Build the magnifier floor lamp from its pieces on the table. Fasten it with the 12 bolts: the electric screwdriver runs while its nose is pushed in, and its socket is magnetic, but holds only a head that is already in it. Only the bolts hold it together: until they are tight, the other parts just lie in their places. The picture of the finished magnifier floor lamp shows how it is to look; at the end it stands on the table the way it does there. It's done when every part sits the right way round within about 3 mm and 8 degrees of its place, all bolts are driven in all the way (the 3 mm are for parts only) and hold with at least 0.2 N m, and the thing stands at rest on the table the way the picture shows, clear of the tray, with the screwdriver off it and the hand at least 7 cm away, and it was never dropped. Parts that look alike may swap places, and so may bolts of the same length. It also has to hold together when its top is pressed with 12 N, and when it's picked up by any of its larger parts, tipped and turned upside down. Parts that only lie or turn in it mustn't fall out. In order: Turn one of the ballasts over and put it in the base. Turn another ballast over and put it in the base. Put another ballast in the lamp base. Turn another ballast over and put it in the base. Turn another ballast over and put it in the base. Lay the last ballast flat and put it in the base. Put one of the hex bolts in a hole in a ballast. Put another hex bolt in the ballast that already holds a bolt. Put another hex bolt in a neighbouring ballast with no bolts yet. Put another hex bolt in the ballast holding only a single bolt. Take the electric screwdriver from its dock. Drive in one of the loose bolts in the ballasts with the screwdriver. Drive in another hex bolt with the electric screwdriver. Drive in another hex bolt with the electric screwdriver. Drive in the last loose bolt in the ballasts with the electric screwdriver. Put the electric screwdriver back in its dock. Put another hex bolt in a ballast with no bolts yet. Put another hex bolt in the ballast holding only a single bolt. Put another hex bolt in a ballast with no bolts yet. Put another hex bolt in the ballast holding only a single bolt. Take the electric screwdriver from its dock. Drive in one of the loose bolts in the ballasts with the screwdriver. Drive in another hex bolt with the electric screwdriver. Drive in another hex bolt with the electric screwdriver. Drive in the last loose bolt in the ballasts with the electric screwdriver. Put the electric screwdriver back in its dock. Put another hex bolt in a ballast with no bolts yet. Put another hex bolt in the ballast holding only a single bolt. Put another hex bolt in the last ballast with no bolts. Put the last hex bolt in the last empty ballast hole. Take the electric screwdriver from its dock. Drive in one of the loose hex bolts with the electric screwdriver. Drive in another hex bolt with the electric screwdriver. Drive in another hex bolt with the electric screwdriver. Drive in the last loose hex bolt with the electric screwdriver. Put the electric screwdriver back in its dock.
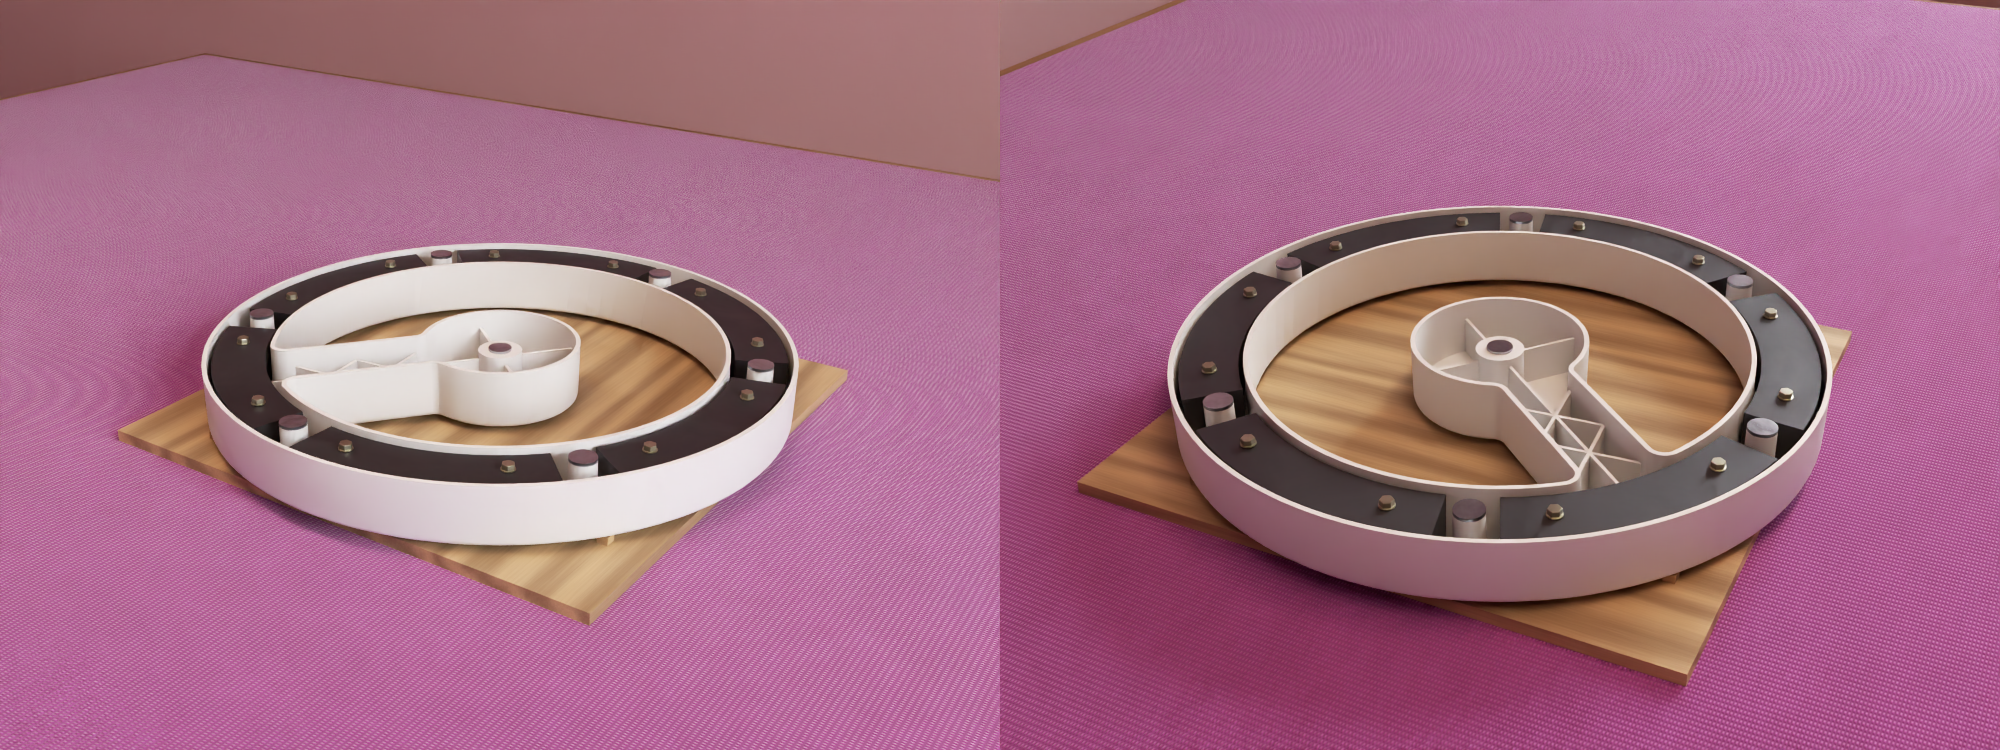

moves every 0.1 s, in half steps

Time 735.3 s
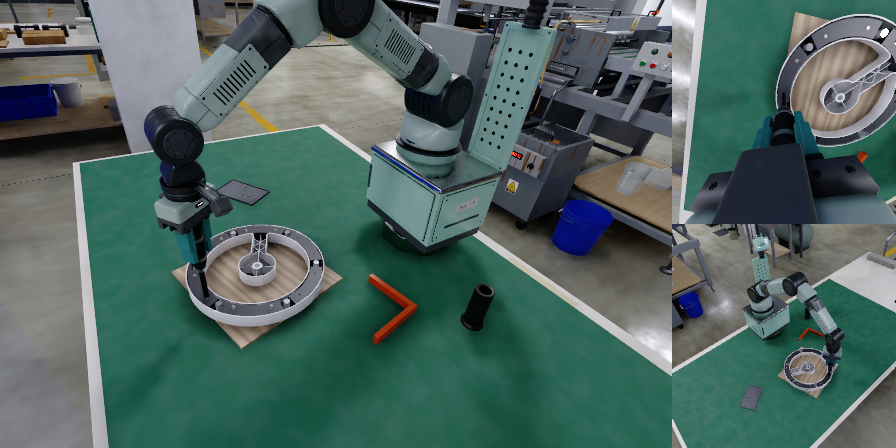C536 R444613380500600500539500592029e502509417

hold
R500506500
hold
hold
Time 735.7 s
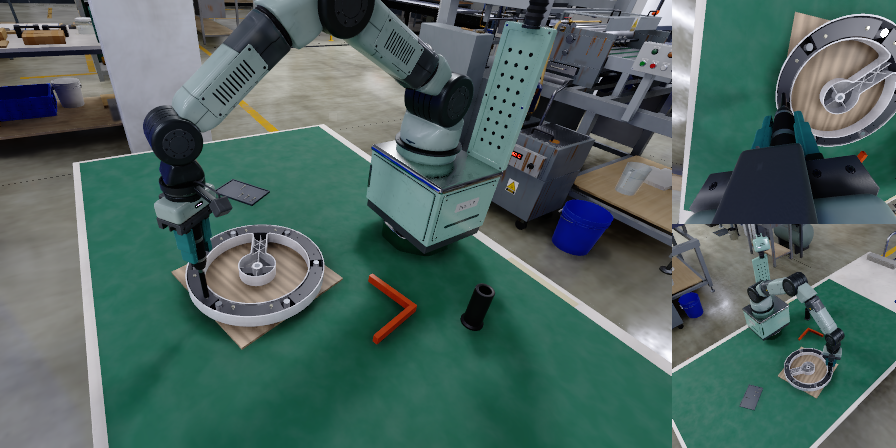C536 R444613380500600500539500592029e502509417

hold
hold
hold
hold
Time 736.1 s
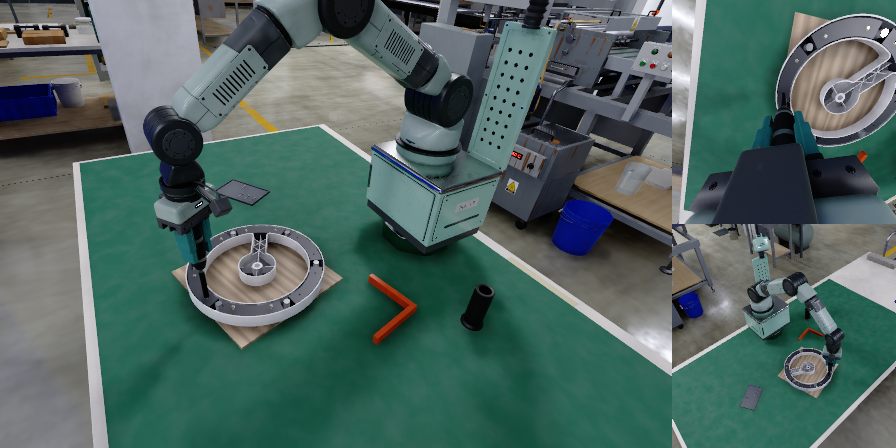C536 R444613380500600500539500592029e502509417

hold
hold
R502508501
hold
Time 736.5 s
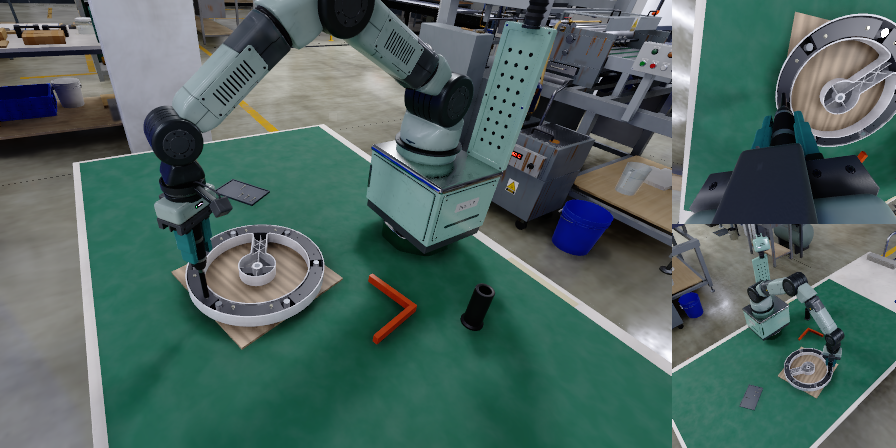C536 R444613380500600500539500592029e502509417

R502508501
hold
hold
hold
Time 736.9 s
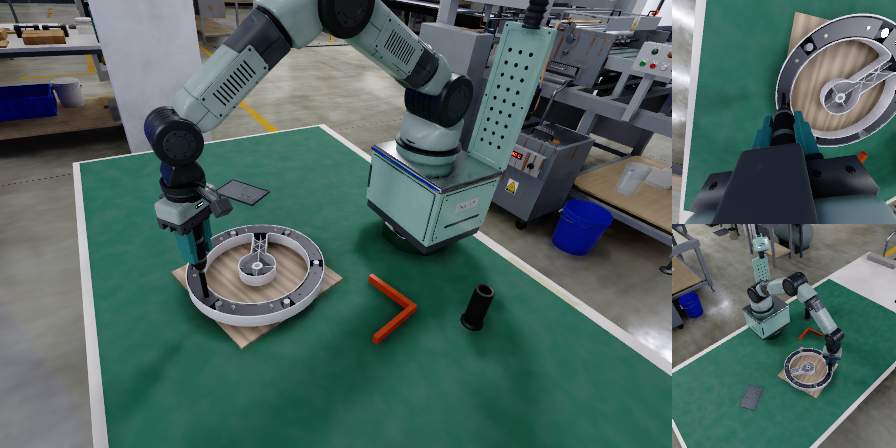C536 R444613380500600500539500592029e502509417

R502508501
hold
hold
hold
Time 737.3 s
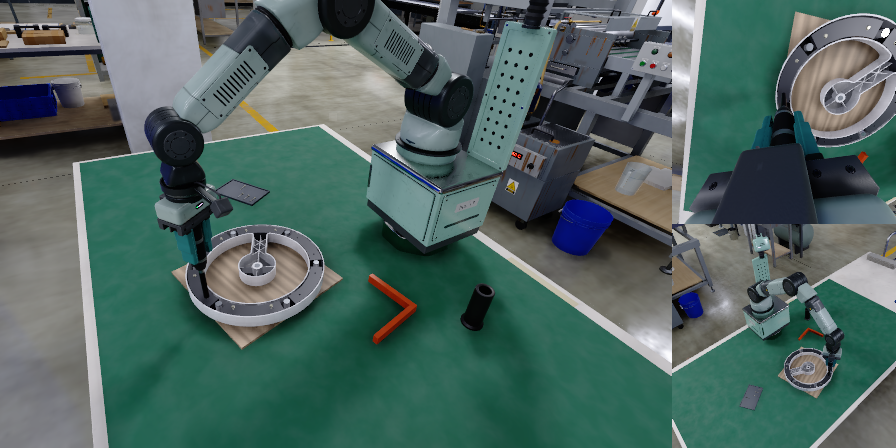C536 R445613380500600500539500592029e502509417

R500508500
hold
hold
R502508501
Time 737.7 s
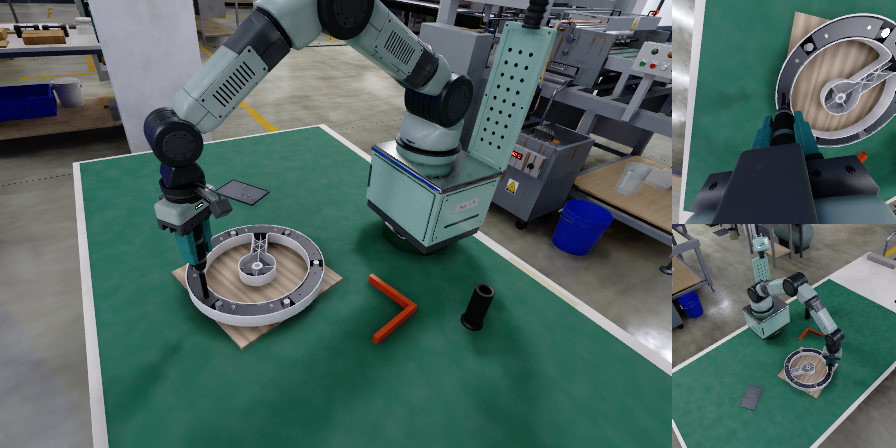C536 R444613380500600500539500592029e502509416

hold
R502508501
hold
hold
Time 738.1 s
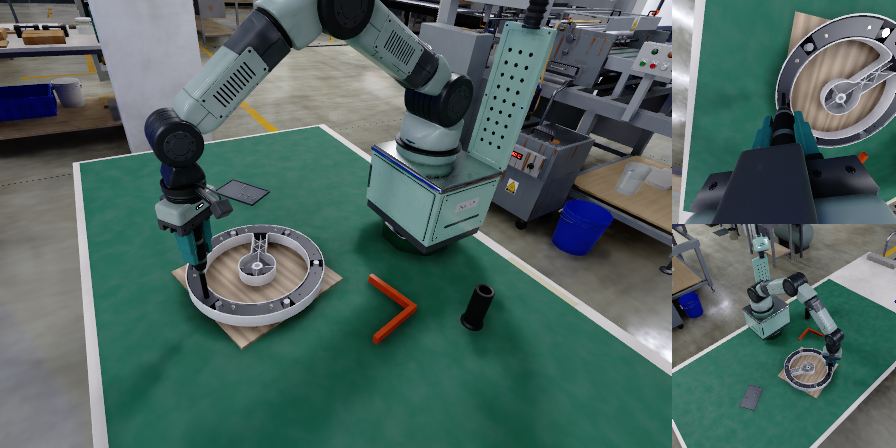C536 R445613380500600500539500592029e502509416

hold
R502508501
hold
hold
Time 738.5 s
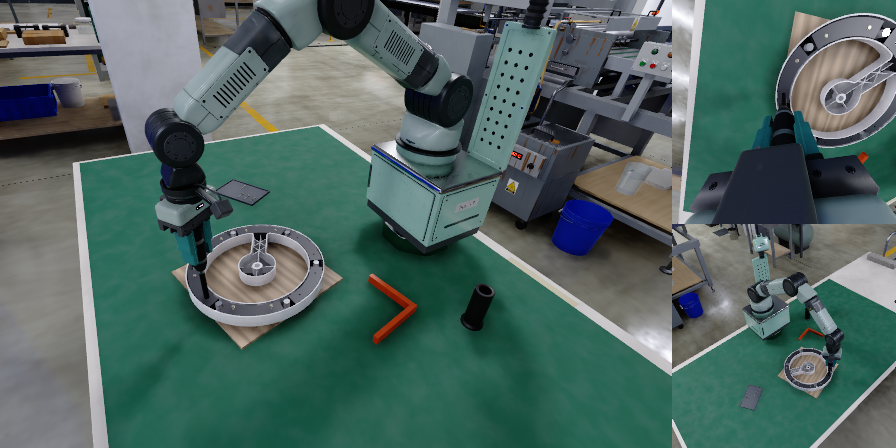C536 R445614380500600500539500592029e502509416

R502508501
hold
R500508500
hold
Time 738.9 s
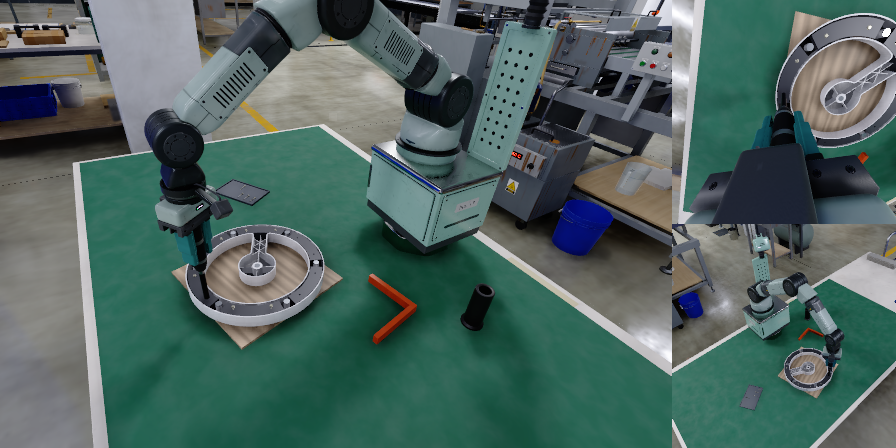C536 R444614380500600500539500592029e502509416

hold
hold
hold
R500508500
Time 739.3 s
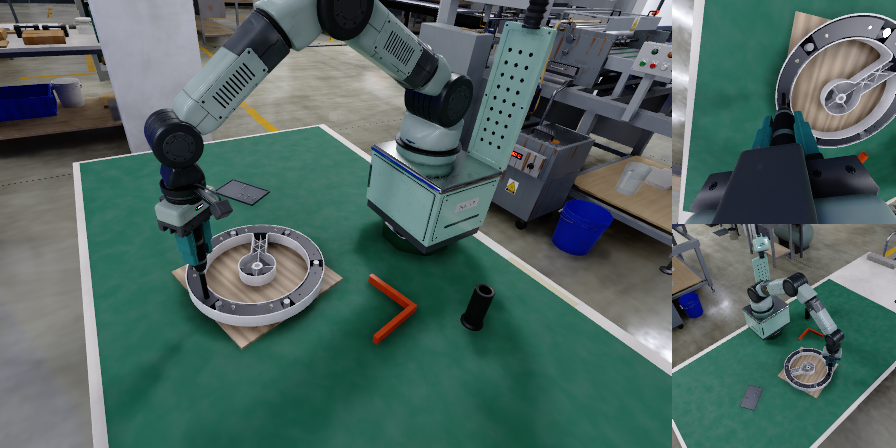C536 R444614380500600500539500592029e501510416

hold
hold
R502508501
hold
hold
